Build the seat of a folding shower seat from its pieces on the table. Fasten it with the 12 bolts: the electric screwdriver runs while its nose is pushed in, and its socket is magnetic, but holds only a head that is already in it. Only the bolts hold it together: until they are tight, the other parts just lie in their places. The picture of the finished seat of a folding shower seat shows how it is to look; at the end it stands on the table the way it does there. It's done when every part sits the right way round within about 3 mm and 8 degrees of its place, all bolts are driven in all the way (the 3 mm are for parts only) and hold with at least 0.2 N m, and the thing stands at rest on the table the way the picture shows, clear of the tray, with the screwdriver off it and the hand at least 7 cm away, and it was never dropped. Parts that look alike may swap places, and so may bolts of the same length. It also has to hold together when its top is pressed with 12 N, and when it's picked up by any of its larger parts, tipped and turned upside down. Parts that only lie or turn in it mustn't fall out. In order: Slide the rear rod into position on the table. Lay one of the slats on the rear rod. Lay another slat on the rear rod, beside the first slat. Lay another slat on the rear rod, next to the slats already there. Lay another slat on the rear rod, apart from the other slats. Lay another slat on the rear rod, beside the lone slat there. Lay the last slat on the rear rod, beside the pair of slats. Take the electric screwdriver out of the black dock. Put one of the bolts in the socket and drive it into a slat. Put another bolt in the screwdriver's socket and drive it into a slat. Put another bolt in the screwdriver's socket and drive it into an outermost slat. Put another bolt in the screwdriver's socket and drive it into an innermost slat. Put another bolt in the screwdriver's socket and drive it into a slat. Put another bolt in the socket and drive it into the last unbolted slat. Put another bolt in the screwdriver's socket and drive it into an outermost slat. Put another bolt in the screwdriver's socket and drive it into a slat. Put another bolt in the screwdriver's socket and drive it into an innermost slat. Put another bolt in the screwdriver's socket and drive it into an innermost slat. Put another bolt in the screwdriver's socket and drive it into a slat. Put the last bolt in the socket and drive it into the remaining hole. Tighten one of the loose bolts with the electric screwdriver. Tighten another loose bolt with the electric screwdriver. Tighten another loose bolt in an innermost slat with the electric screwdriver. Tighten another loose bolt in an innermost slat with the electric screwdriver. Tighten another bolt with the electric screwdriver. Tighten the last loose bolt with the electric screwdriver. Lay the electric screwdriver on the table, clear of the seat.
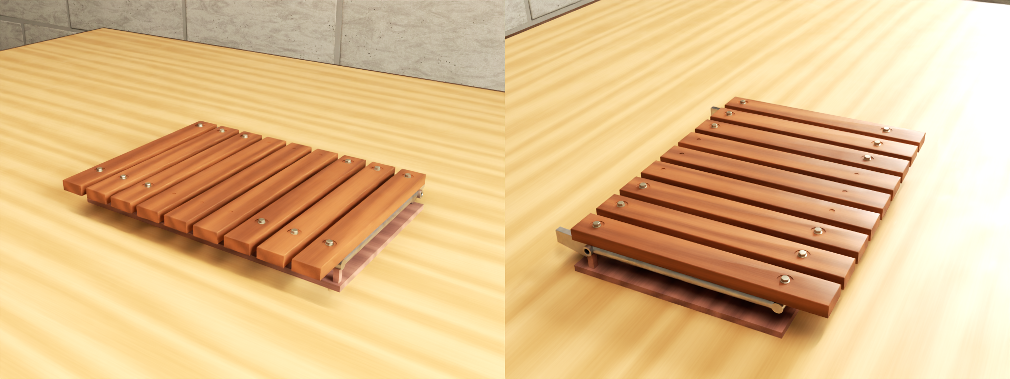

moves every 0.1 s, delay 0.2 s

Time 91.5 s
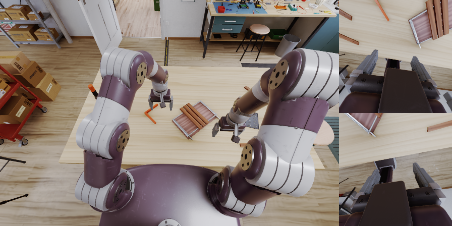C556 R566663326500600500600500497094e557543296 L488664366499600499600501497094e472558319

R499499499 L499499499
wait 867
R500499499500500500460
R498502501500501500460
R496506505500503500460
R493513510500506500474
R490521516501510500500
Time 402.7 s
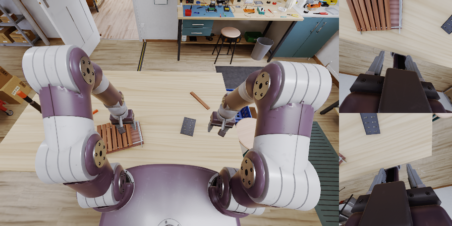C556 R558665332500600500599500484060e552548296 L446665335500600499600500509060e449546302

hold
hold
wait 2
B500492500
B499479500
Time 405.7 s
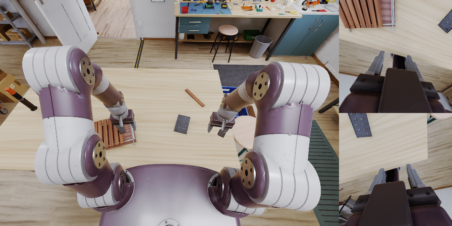C556 R558666332500600500599500484060e552550296 L446666335500600498600500509060e449547302

R500532499e500534499 L500533499e500534499
R500534499e500535499 L500534499e500535499
R500534499e500535499 L500534499e500535499
R500534499e500535499 L500534499e500535499
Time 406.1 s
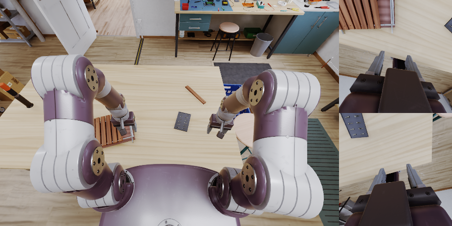C556 R558671332500600499599500484060e552555296 L447671335500600498600500509060e449552302

R500533499e500534499 L500534499e500534499
R500532499e500533499 L500532499e500533499
R500530499e500531499 L500529499e500530499
R500527499e500527499 L500526499e500527499
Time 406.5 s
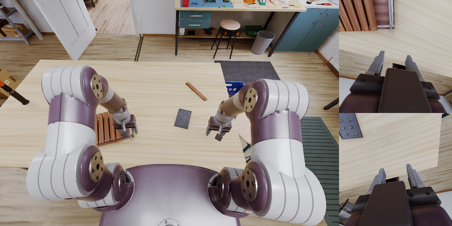C556 R558677332500600499599500484060e552560296 L447676335500600498600500509060e449558302

R500523499e500524499 L500523499e500524499
R500519499e500520499 L500519499e500520500
R500515499 L500515499e500516500
R500510499 L500511499
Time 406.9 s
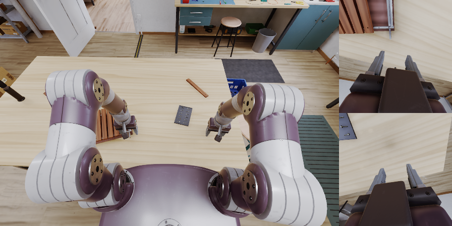C556 R558678332500600500599500484060e552562295 L447677335500600498600500509060e449559302

R500505499 L500506499
hold
hold
hold
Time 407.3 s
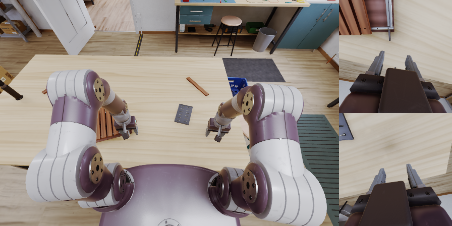C556 R558679332500600500599500484060e553562296 L447679335500600498600500509060e449560303

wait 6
R500500499500500500486
R500500504501499501500
R500500511502498502500
R500500522504496503500
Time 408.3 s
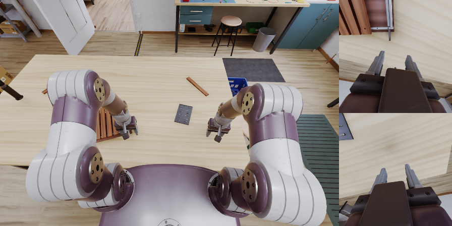C556 R558679332500600500599500484046e553562296 L447679335500600498600500509060e449560303

R499500532506493504500
R500500541507491505500
R501501547509490505500
R501501550510489505500
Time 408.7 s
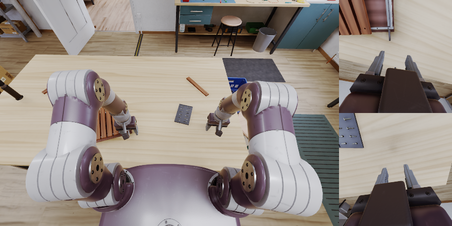C556 R558680344494600506600506493046e554565300 L447679335500600499600500509060e449560303

R501500552511488505500 L500499499
R503499551512488505500
R504498550512489504500
R504497551512489504500
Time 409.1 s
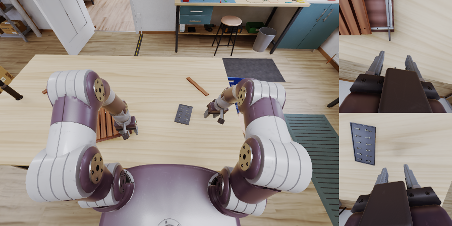C556 R558680367484597518598514512046e557572309 L447679335500600499600500509060e449560303

R504495553513489503500
R504495552514489502500
R504494551514489502500
R505493550514489502500
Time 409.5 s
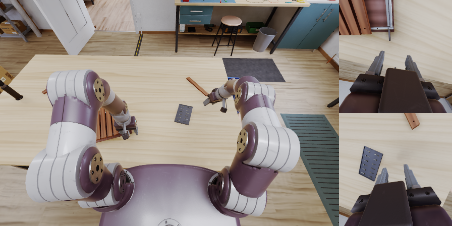C556 R560679390475592531594515531046e561583317 L447679335500600499600500509060e449560302

R505493550514489501500
R505493548514490500500
R505493545514491500500
R504500536512493500500e507534516
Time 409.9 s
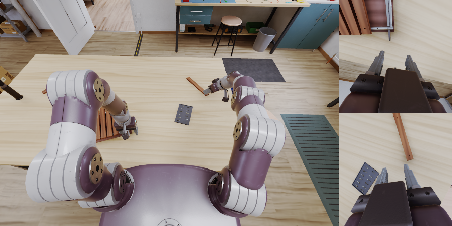C556 R562677412466584542586509550046e565596326 L447679335500600499600500509060e449560302

R503509526509495500500
R502515515506498500500e504526509
R501518507e502516506 Le500499504
R500516502502500500500
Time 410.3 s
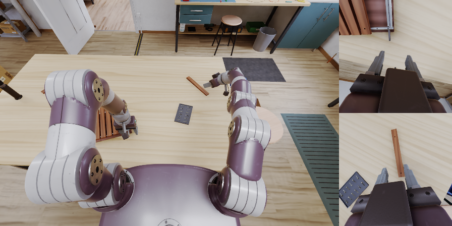C556 R564679426461577550580501559046e568612334 L446677335500600499600500509060e449559301

R499511500e500509502
R499506499
hold
hold
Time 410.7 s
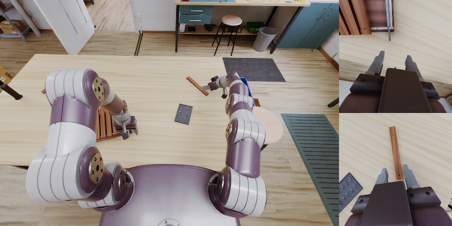C556 R564685427461576551580501560046e568616335 L446678335500600498600500509060e449559302

hold
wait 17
R500501499
R501506499
R501512500
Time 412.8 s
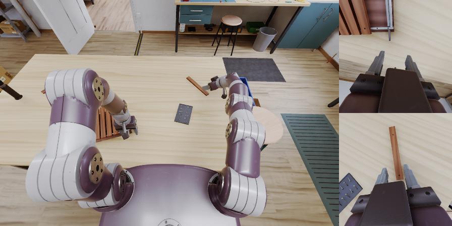C556 R564685428461576552580500559046e568616335 L447678335500600498600500509060e449559302

R502520500e502523501
R502523500 Le500501501
R502520500
R501514500501501500500
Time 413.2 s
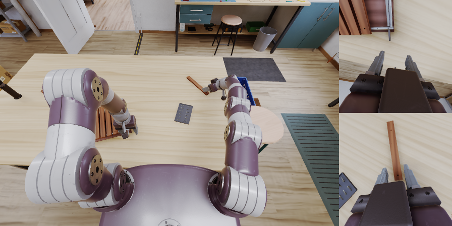C556 R564691428461577551580501559046e569624335 L447675335500600499600500509060e449557301

R500511497
R499504497
hold
hold
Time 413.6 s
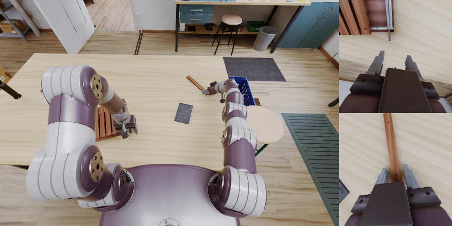C556 R565696428462576552581501559046e569630335 L446675335500600498600500509060e449557302

R500499498
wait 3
R499499499500500500497
R499499499500500500508
R499499498500500500497
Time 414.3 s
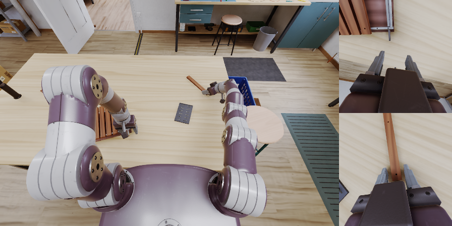C556 R565696428462576552581500559045e569631335 L447675335500600498600500509060e449557302

R500498498
hold
R500498498500500500497
hold
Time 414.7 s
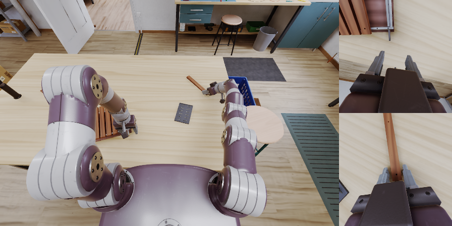C556 R565697428462576552581501559040e569630335 L447675335500600498600500509060e449557302

R499499499500500500497
hold
R499498498500500500497
R500498498
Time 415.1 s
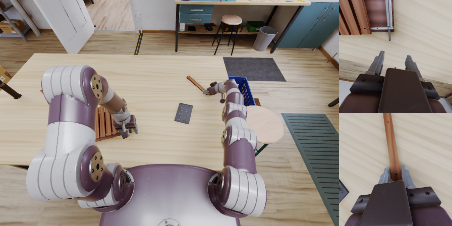C556 R565697428461576552581501559034e569631335 L447675335500600498600500509060e449557302

R500499498500500500497
hold
R499499498500500500497
hold
